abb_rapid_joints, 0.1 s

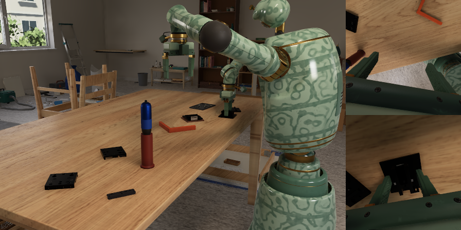R joints 105 43 -111 131 -130 88 -118, 386 -161 22, 0 0 -100, -4 100 0, 53. L joints 150 67 -113 115 -110 126 -28, 435 332 276, 0 0 -100, -50 -86 0, 101. Torso joints 205. Base. Camera -105 1426 427, 44 -86 -25, -89 -46 0
T_ROB_R: MoveAbsJ [105.3,43.5,-111.0,131.5,-129.6,88.3,-118.3], vmax, fine, tool0;
T_ROB_R: g_MoveTo 53.5;
T_ROB_L: MoveAbsJ [150.1,66.6,-112.8,114.5,-110.3,125.8,-27.5], vmax, fine, tool0;
T_ROB_L: g_MoveTo 101.5;
Set_torso [204.8];
Set_base [0.0,0.0,0.0];

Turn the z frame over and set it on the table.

T_ROB_R: MoveAbsJ [105.4,43.5,-110.8,131.5,-129.4,88.4,-118.5], vmax, fine, tool0;
Set_base [-0.2,0.0,0.0];
